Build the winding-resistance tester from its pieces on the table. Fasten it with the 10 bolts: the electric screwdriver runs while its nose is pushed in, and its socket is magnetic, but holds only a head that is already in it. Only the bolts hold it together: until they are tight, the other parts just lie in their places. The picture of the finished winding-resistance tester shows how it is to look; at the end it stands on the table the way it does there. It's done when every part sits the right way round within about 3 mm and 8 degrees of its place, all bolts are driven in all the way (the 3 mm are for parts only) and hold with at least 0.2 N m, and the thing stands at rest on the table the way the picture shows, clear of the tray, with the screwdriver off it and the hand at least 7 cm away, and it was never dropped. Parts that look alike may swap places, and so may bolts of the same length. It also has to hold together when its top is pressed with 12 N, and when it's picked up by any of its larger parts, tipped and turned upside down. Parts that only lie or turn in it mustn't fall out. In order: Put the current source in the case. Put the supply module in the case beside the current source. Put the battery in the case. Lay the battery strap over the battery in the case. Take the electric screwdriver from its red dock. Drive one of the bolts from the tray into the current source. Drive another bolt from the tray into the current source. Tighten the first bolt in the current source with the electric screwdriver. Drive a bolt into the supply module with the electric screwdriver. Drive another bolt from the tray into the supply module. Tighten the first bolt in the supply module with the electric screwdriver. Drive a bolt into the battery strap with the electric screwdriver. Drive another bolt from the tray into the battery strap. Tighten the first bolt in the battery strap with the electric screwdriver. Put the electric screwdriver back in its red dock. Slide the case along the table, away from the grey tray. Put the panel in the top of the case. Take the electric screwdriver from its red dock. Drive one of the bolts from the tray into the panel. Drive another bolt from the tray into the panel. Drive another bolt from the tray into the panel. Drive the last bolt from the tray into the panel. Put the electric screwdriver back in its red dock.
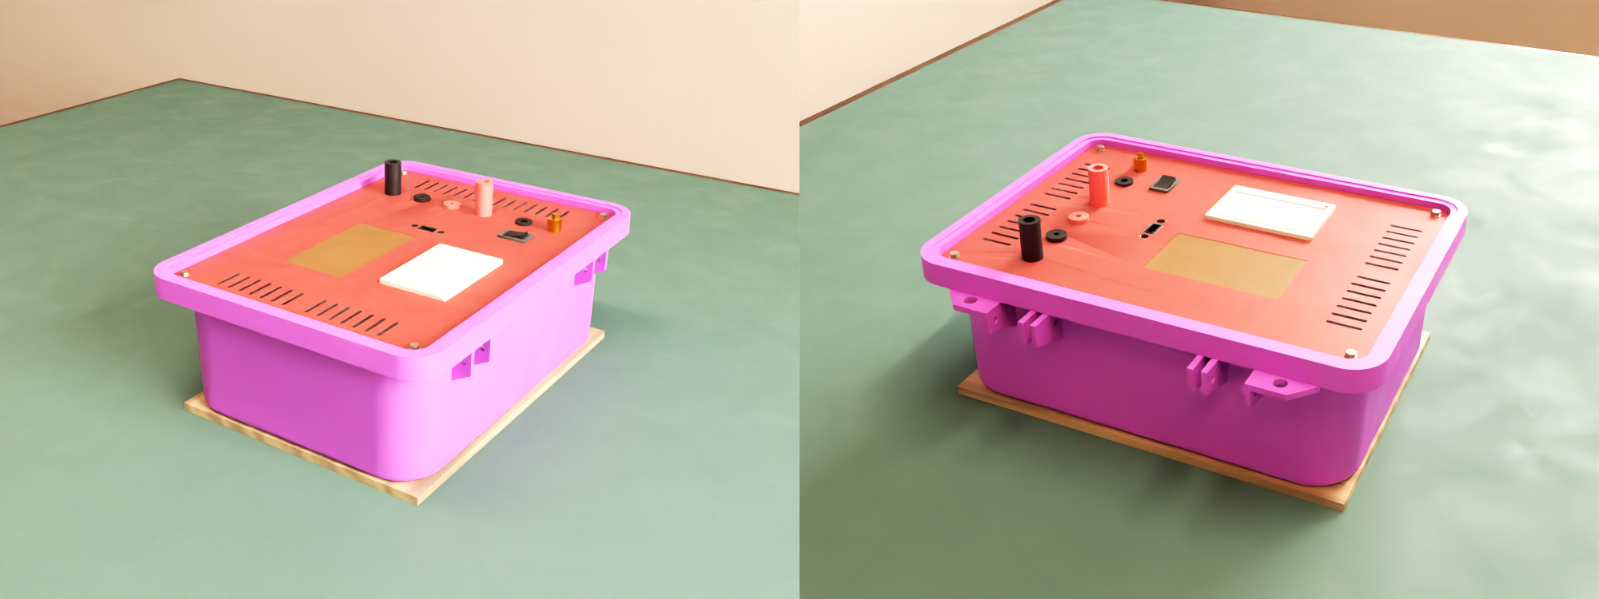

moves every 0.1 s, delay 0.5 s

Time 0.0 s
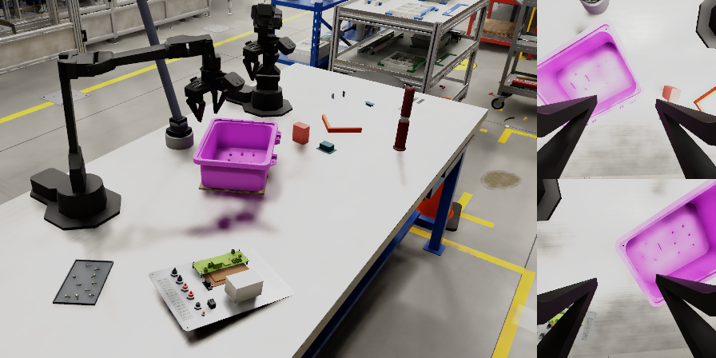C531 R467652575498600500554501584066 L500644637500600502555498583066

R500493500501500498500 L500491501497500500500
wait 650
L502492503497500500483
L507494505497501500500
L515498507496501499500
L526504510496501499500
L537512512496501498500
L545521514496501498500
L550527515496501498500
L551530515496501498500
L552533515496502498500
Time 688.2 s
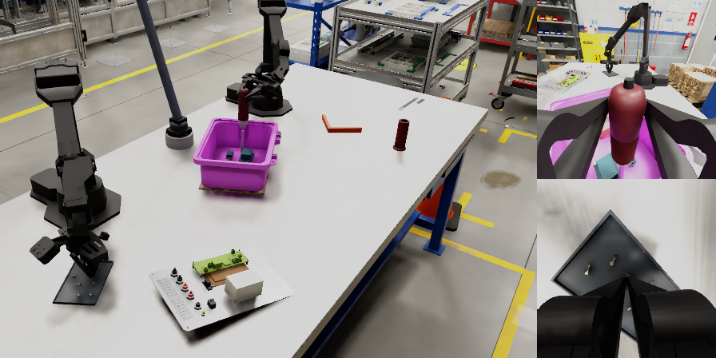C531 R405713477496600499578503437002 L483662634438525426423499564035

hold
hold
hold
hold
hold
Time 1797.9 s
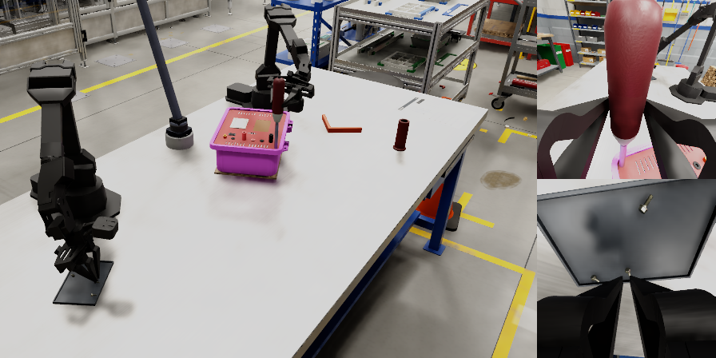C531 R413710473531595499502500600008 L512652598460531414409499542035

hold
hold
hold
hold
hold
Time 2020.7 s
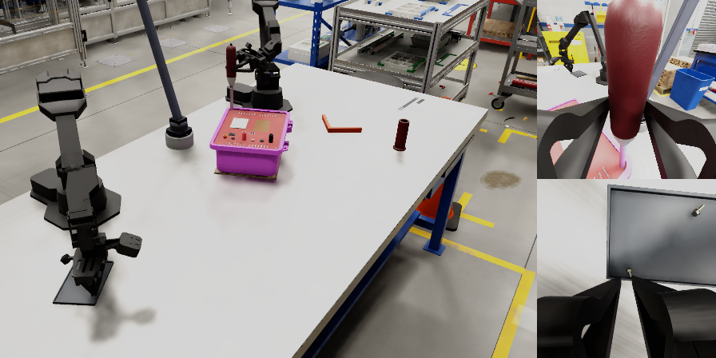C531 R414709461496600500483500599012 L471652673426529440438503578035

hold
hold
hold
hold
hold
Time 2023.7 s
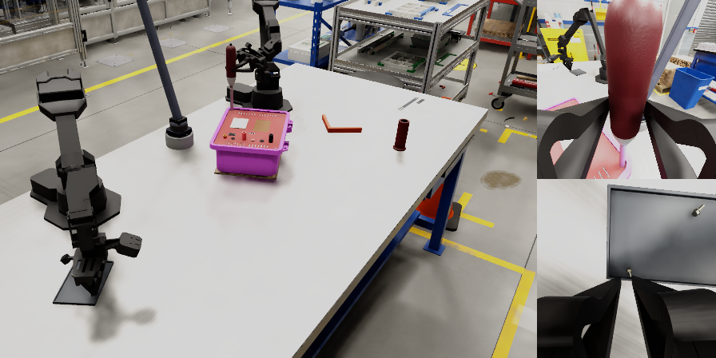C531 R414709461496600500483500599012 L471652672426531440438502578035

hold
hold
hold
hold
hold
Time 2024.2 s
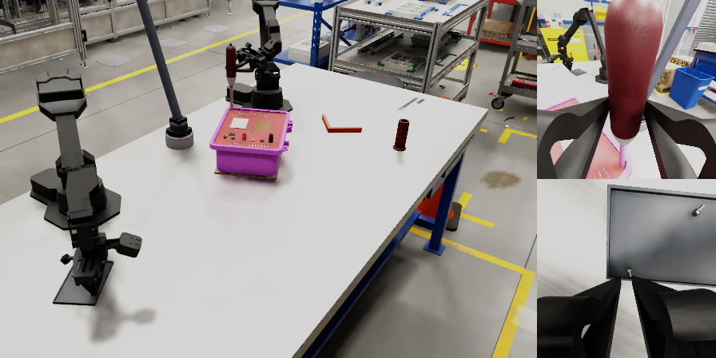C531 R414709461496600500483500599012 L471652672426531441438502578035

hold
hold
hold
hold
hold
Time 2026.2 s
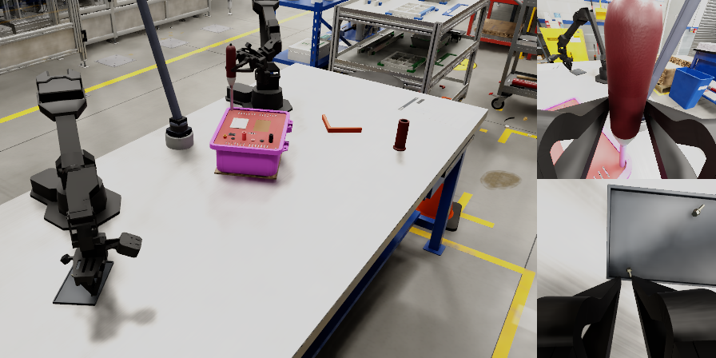C531 R414709461496600500483500599012 L471652672426531441438502578035

hold
hold
hold
hold
hold
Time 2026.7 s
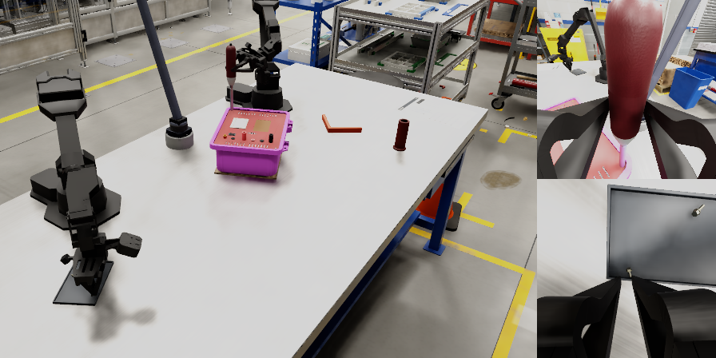C531 R414709461496600500483500599012 L471652672426531441438502578035

hold
hold
hold
hold
hold
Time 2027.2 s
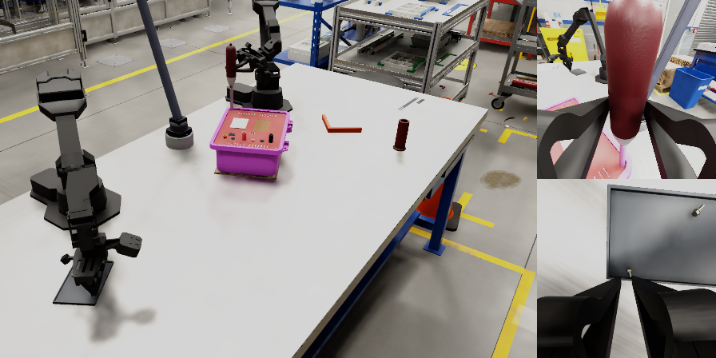C531 R414709461496600500483500599012 L471652672426531441438502578035

hold
hold
hold
hold
hold
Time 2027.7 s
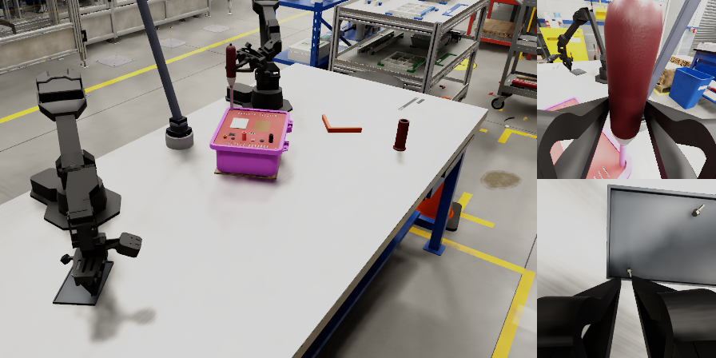C531 R414709461496600500483500599012 L471652672426531441438502578035

hold
hold
hold
hold
hold
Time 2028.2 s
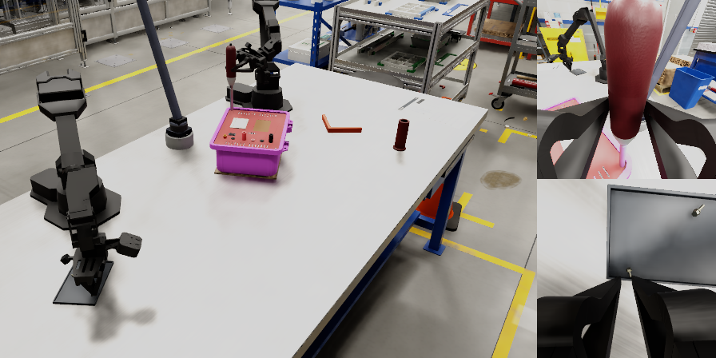C531 R414709461496600500483500599012 L471652672426531441438502578035

hold
hold
hold
hold
hold
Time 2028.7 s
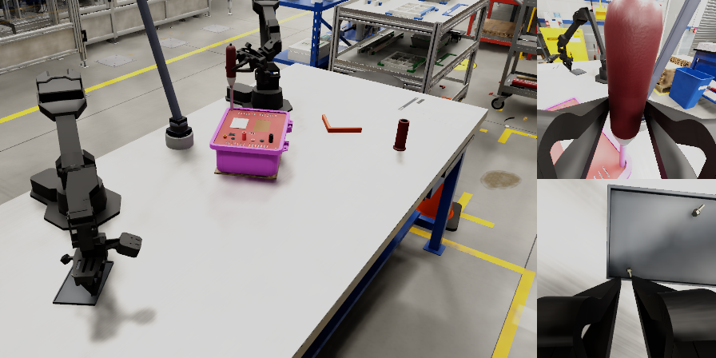C531 R414709461496600500483500599012 L471652672426531441438502578035

hold
hold
hold
hold
hold
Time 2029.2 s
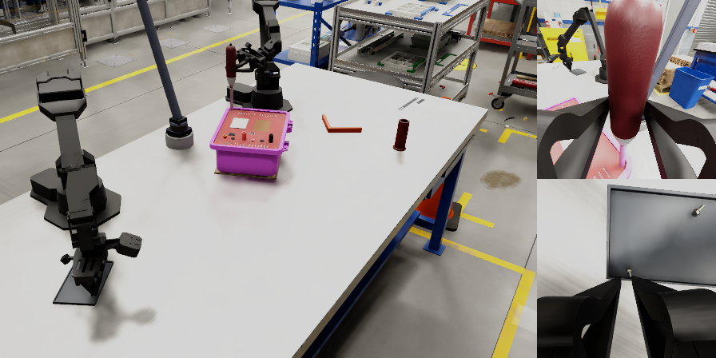C531 R414709461496600500483500599012 L471652672426531441438502578035

hold
hold
hold
hold
hold
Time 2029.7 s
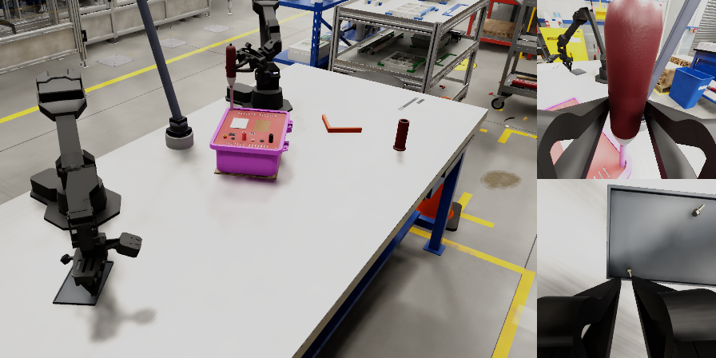C531 R414709461496600500483500599012 L471652672426531441438502578035

L499492499
L498493500
hold
L498494501
hold
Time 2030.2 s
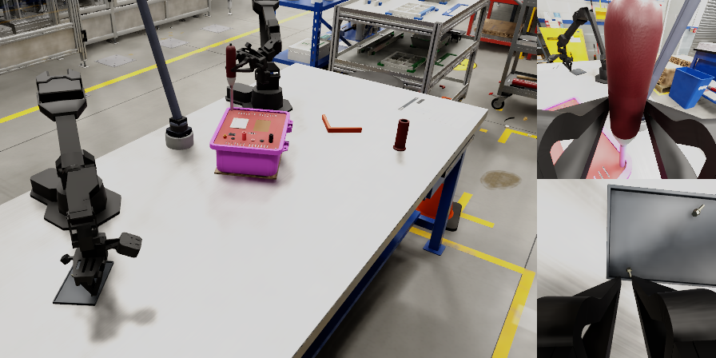C531 R414709461496600500483500599012 L471652672426531441438502578035

hold
hold
hold
hold
hold
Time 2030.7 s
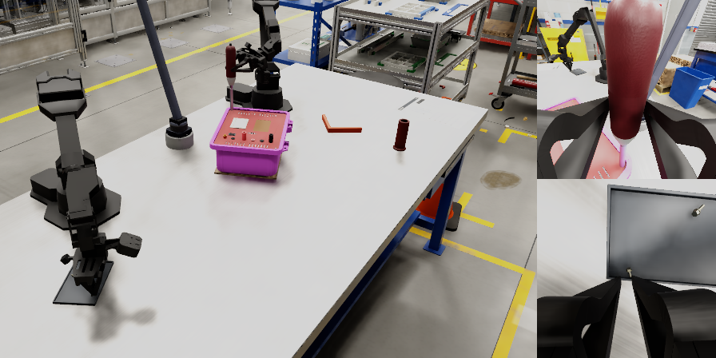C531 R414709461496600500483500599012 L471652672426531440438502578035

L498494500
L499493498
L500493496
hold
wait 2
L500492497
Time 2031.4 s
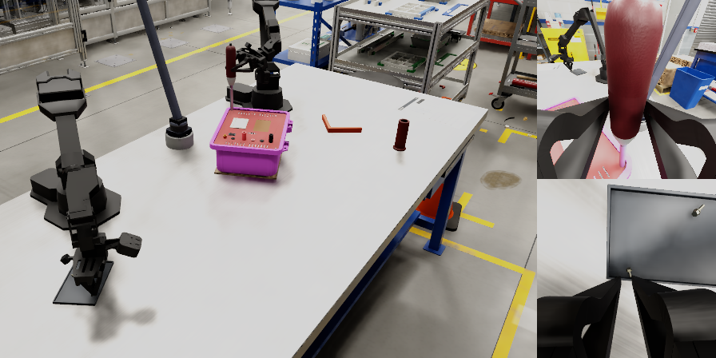C531 R414709461496600500483500599012 L471652672426531440438502578035

hold
hold
hold
hold
L499494498
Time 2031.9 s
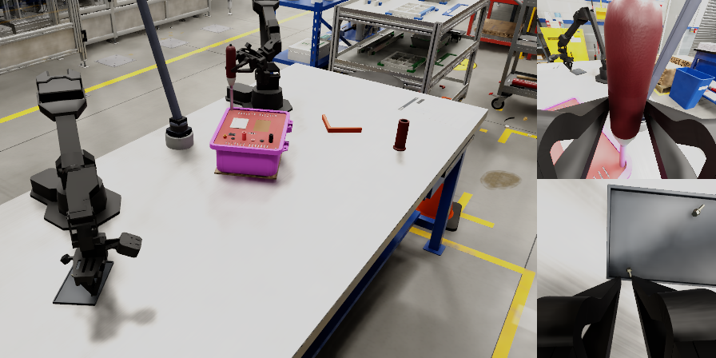C531 R414709461496600500483500599012 L471652672426531440438502578035

L499496500
L498497501
hold
hold
hold
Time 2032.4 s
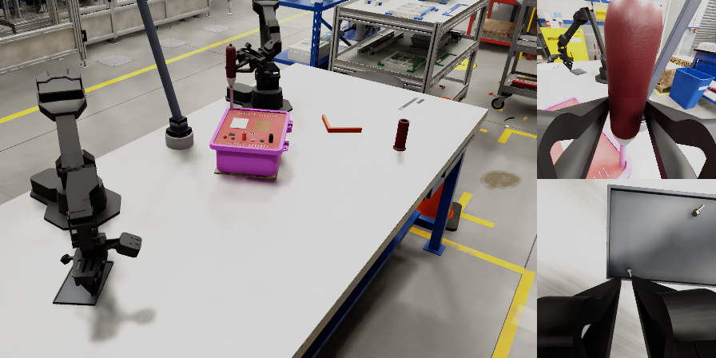C531 R414709461496600500483500599012 L471652672426531440438502578035

hold
hold
hold
hold
hold
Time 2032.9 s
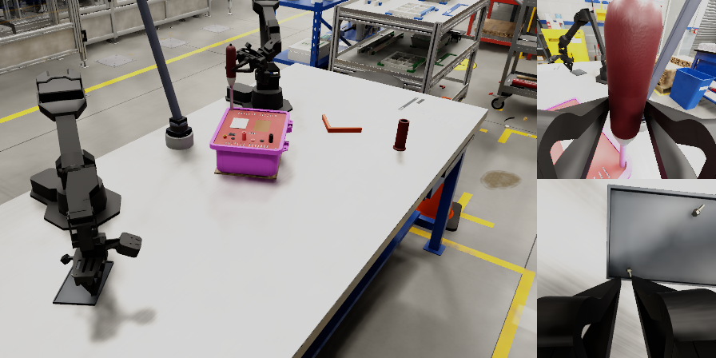C531 R414709461496600500483500599012 L471652672426530440438502578035

L499498501
hold
hold
L500498501
hold
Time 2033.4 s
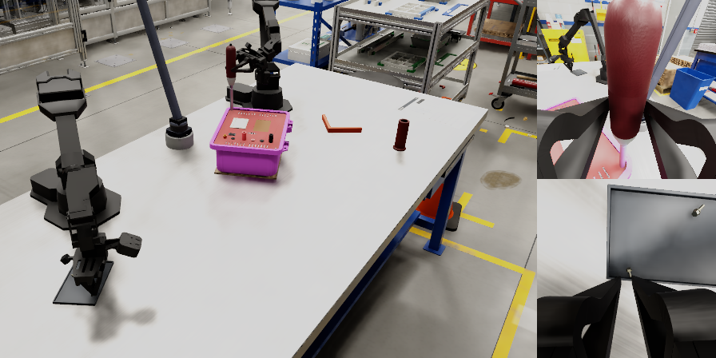C531 R414709461496600500483500599012 L471652672426530440438502578035

hold
hold
hold
hold
hold
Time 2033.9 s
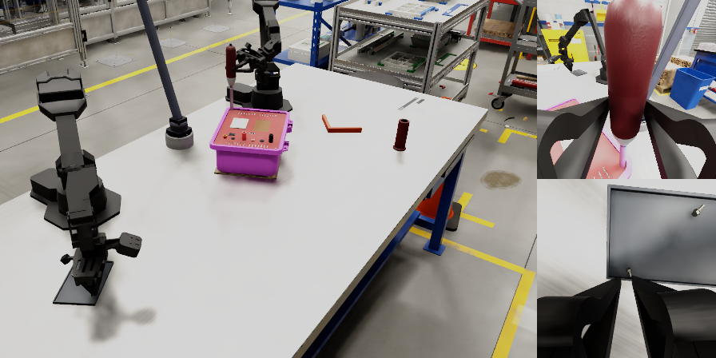C531 R414709461496600500483500599012 L471652672426530440438503578035

hold
L501498501
L502498502
hold
hold
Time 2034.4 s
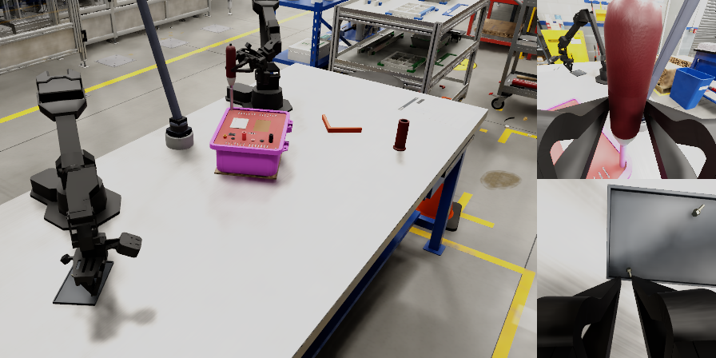C531 R414709461496600500483500599012 L471652672426530440438503578035

hold
hold
hold
hold
hold
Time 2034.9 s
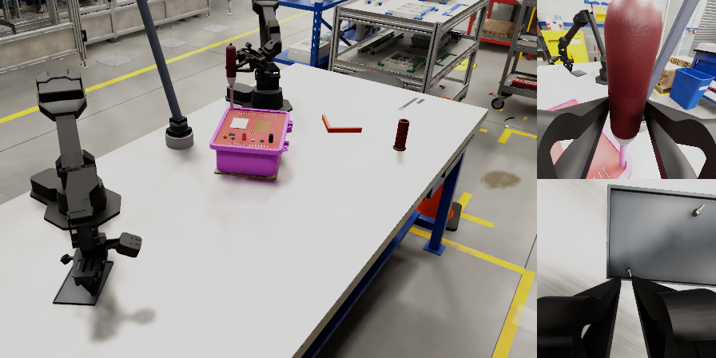C531 R414709461496600500483500599012 L471652672426530440438503578035

hold
L501499501
L500499500
L499500500
hold
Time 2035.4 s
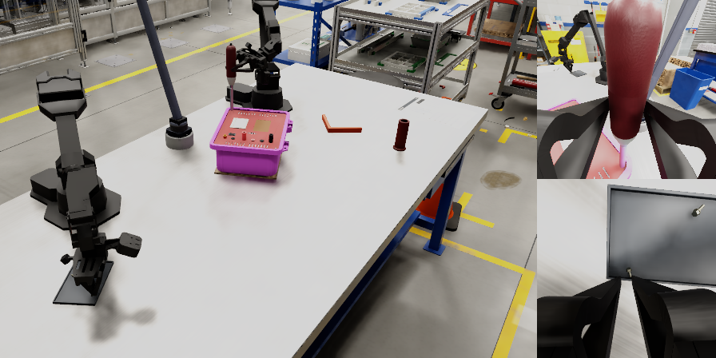C531 R414709461496600500483500599012 L471652672426530440438503578035

hold
hold
hold
hold
hold
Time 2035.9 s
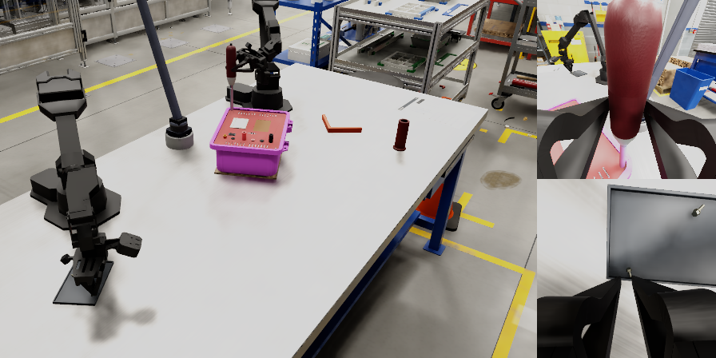C531 R414709461496600500483500599012 L471652672426530440438503578035

hold
hold
L499498500
L500497499
L500496498
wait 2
L500495498
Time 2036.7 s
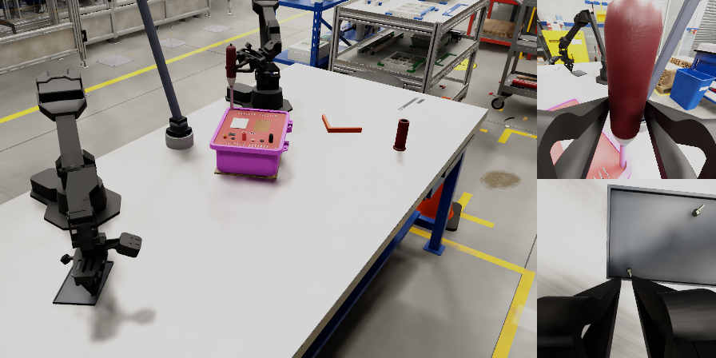C531 R414709461496600500483500599012 L471652672426530440438503578035

hold
hold
hold
hold
hold
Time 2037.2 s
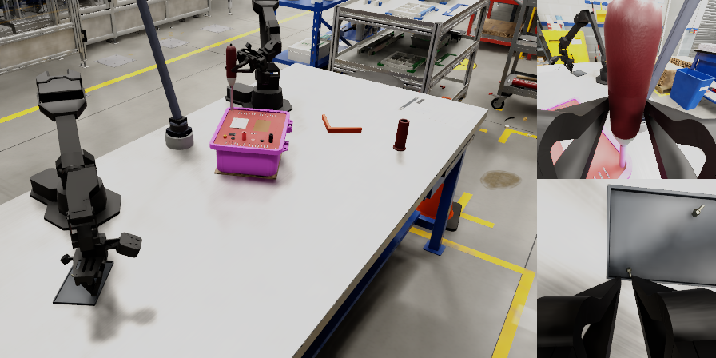C531 R414709461496600500483500599012 L471652672426530440438503578035

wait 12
L500496499
L501497501
L501498501
hold
hold
hold
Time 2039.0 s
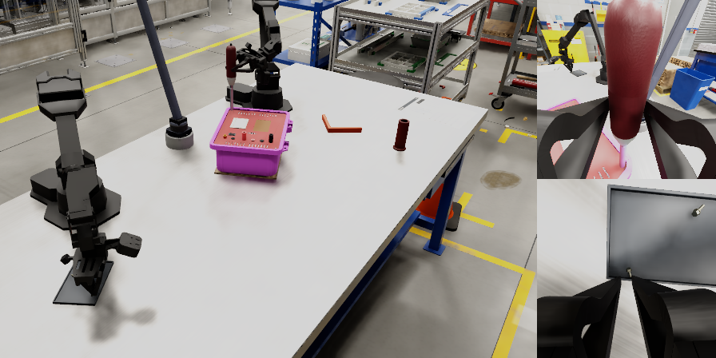C531 R414709461496600500483500599012 L471652672426530440438503578035

hold
L501499501
hold
hold
hold
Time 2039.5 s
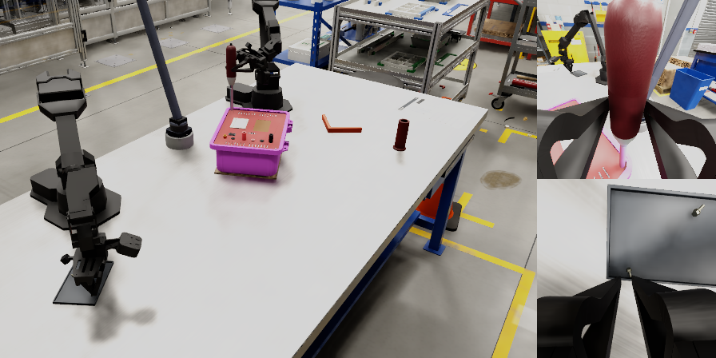C531 R414709461496600500483500599012 L471652672426530440438503578035

L501499500
L501499498
L502499497
hold
hold
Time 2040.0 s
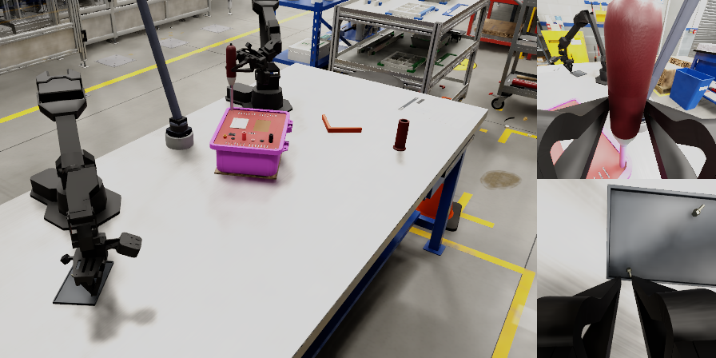C531 R414709461496600500483500599012 L471652672426530440438503578035

hold
hold
hold
hold
hold
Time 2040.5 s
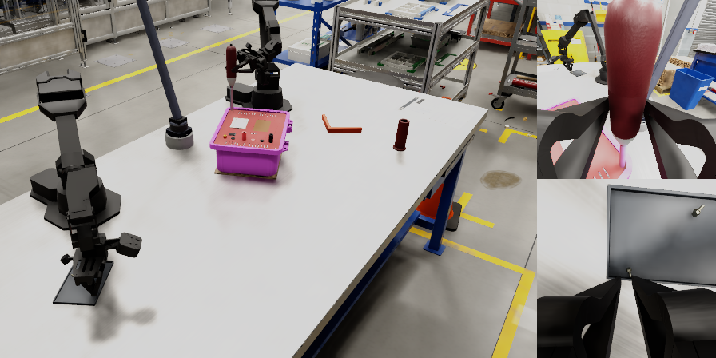C531 R414709461496600500483500599012 L471652672426530440438502578035

hold
hold
hold
hold
hold
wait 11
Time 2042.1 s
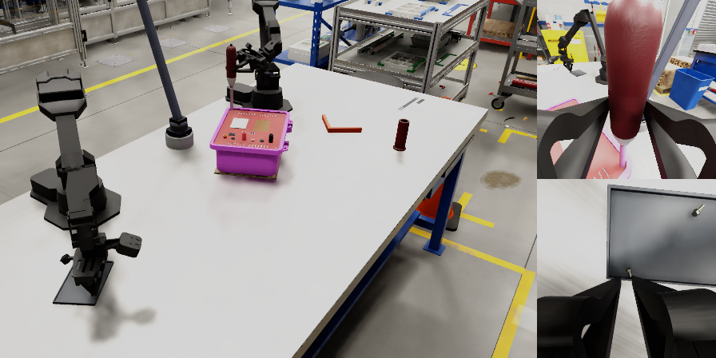C531 R414709461496600500483500599012 L471652672426530440438502578035

hold
hold
hold
hold
hold
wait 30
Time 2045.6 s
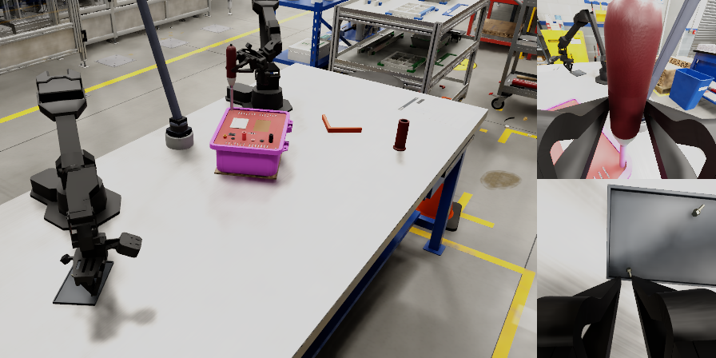C531 R414709461496600500483500599012 L471652672425530440438502578035

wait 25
L501497498
hold
L500496499
L499496499
hold
L499497500
hold
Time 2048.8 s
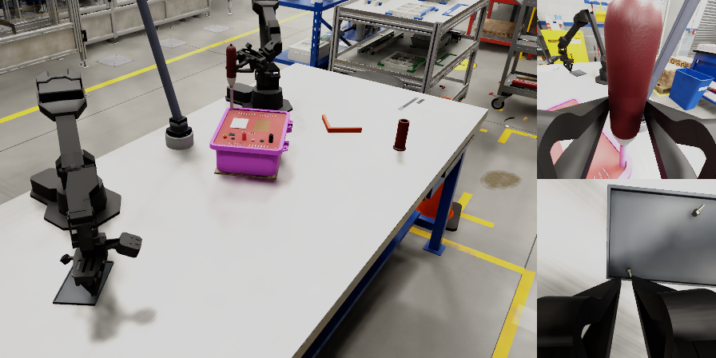C531 R414709461496600500483500599012 L471652672425530440438502578035

L500498501
L501498501
L501499502
L502500502
hold
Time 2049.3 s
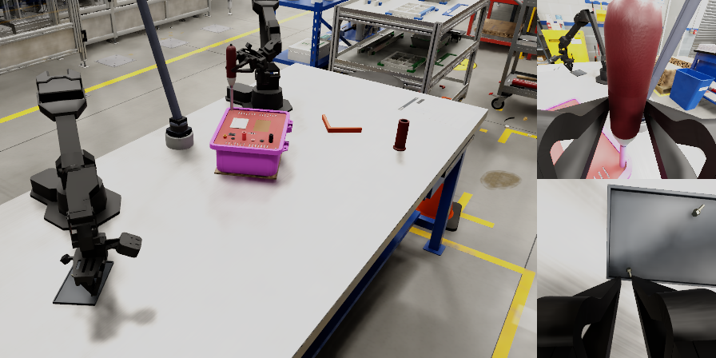C531 R414709461496600500483500599012 L471652672426530440438502578035

hold
hold
hold
hold
hold
